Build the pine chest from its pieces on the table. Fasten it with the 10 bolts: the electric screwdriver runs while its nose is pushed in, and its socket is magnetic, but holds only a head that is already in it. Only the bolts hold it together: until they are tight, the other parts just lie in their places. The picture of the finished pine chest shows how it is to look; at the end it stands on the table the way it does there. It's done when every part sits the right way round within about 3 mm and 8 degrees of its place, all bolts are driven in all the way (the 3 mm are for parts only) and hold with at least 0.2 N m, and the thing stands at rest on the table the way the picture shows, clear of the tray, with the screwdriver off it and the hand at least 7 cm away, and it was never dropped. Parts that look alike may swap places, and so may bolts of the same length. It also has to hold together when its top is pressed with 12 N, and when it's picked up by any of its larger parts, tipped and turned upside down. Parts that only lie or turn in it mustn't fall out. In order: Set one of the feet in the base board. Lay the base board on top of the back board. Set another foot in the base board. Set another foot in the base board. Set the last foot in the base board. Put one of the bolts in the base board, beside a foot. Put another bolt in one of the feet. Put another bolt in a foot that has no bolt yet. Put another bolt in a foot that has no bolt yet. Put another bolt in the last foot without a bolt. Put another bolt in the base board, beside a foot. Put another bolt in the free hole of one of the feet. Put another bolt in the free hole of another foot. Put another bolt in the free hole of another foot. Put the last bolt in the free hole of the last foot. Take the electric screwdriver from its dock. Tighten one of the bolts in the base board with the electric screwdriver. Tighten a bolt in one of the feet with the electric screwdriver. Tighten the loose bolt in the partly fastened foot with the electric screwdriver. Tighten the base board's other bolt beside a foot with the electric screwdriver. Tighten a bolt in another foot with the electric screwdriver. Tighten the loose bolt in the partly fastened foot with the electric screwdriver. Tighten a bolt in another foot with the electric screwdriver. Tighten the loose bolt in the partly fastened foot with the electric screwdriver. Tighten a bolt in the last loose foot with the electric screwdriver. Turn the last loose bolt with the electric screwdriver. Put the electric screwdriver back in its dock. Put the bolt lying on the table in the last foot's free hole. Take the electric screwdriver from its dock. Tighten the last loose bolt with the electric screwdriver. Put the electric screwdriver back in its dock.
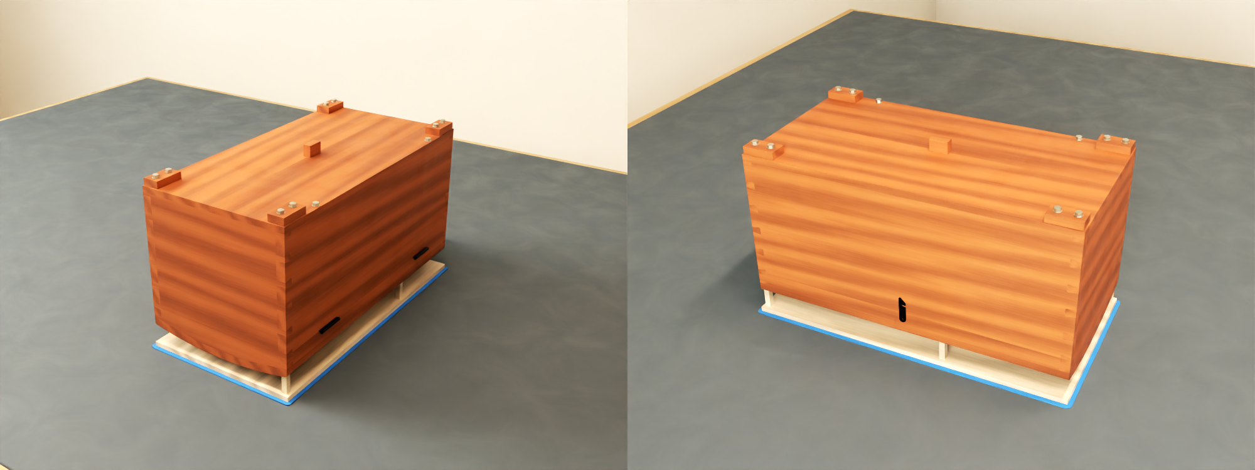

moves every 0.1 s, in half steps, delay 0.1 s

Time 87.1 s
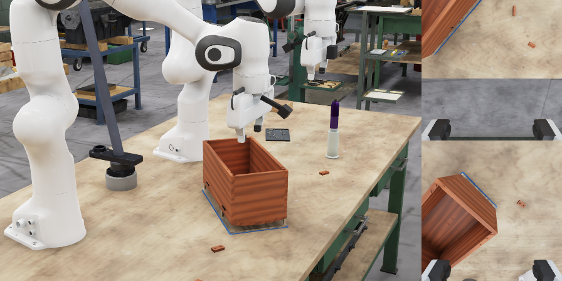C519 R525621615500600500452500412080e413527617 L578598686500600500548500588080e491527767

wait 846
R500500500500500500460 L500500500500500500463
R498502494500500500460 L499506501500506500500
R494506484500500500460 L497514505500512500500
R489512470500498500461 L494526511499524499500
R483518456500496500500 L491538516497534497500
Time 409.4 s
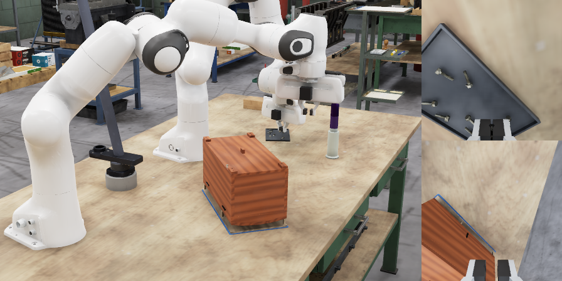C519 R573627685500600500592500461011e465564633 L570683824497600498570500429002e523536785

L475458418488488511500
L474460405485490513500
L476462395484490515500
L479462393481492514500
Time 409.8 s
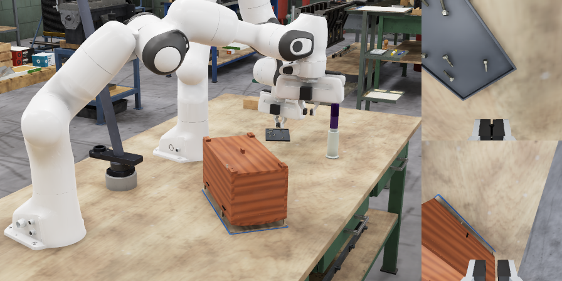C519 R573627685500600500592500461011e465564633 L564674806490599489576500436002e508530781

L482462390481492514500
L487462389479494516500
L491464388476494516500
L494466388476494516500
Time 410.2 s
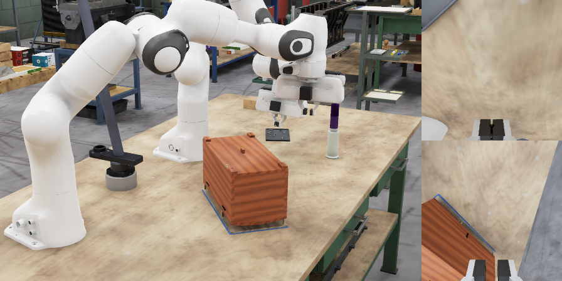C519 R573627685500600500592500461011e465564633 L561667783481595475580501440002e497527779

L498466389475494517500
L501466390475496517500
L505464388474496515500
L507464387472496517500
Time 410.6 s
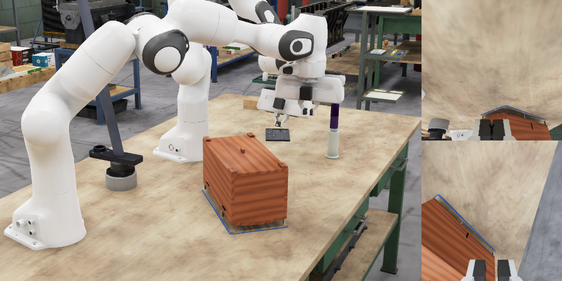C519 R573627685500600500592500461011e465564633 L560660760472587460582501443002e495527777

L512464387471496518500
L515466388469496519500
L518466388468496518500
L521464388468496518500
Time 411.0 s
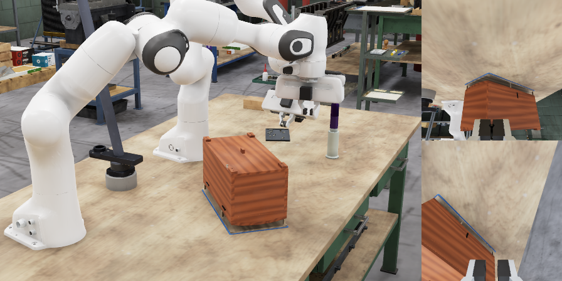C519 R573627685500600500592500461011e465564633 L562652736462573443584501446002e501528773

L523464391466496519500
L526466391465496521500
L529466391460496522500
L530466393460496522500
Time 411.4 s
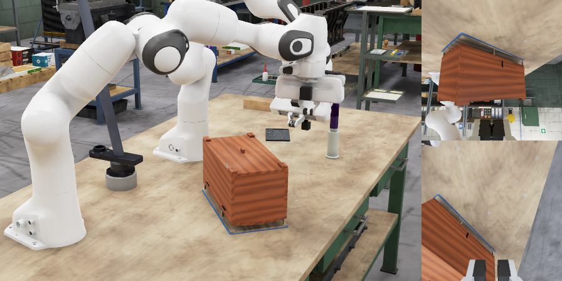C519 R573627685500600500592500461011e465564633 L567645713455552428585501447002e511531766

L527470401462496520500
L525472411466496519500
L520478426472498517500
L516482440477498513500
